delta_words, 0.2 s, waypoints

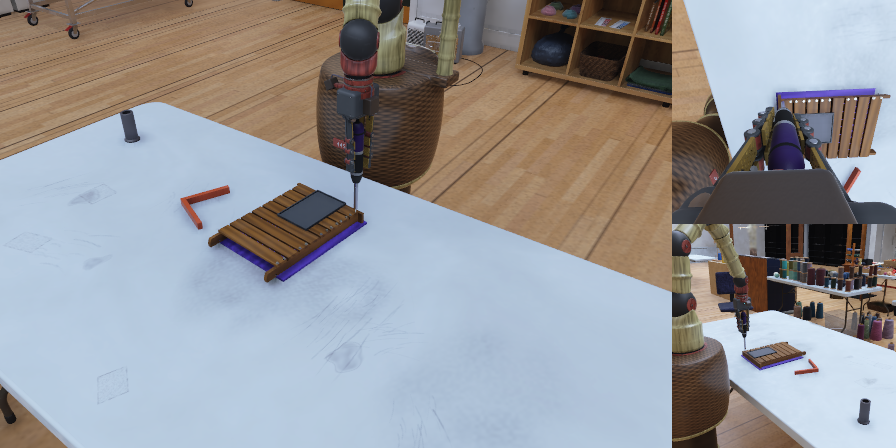R 48 650 1176, 0 100 -3, -65 -3 -76, 29. Base. Camera 828, 0 58 82, 100 0 0

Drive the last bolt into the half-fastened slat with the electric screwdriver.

R right 0 tipaway 0 close 29
